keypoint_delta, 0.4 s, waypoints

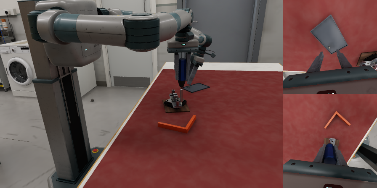R 170 306 934, 0 100 0, -100 0 -2, 34. L 266 441 1257, -35 94 -2, 6 0 -100, 56. Base. Camera 488, -2 38 93, 100 6 0

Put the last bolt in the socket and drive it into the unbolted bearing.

R496502499491501501511501501 L500500500 B500500500
